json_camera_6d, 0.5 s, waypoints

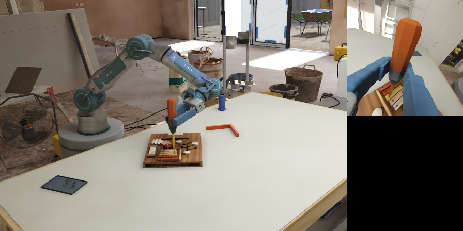R -17 17 1528, -74 53 -41, -60 -25 76, 33. Base. Camera 713, -5 -94 -34
{"arm": {"position": [-0.017, 0.017, 1.528], "rotation": [-0.305, -0.808, -0.505, -0.599, -0.249, 0.761], "gripper": 0.033}, "base": [0.000, 0.000, 0.000]}

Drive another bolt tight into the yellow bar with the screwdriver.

{"arm": {"position": [-0.194, 0.041, 1.452], "rotation": [-0.270, -0.787, -0.555, -0.746, -0.194, 0.637], "gripper": 0.020}, "base": [0.000, 0.000, 0.000]}
